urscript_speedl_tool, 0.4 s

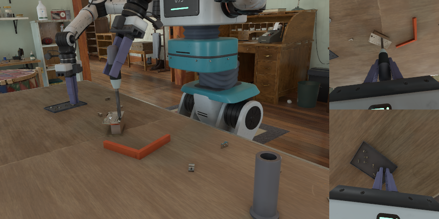R -405 308 1147, 0 100 0, 25 0 97, 10. L -165 134 809, -40 87 -30, 59 0 -81, 34. Base. Camera 323, -1 30 95, 100 5 0

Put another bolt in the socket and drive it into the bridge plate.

speedl(in_tool([-0.025, 0.002, 0.002, 0.00, 0.00, 0.00]), a=5) # right
rq_move(235) # right
speedl(in_tool([0.001, 0.002, 0.001, 0.00, 0.00, 0.00]), a=5) # left
rq_move(254) # left
set_base([0.000, 0.000, 0.000])
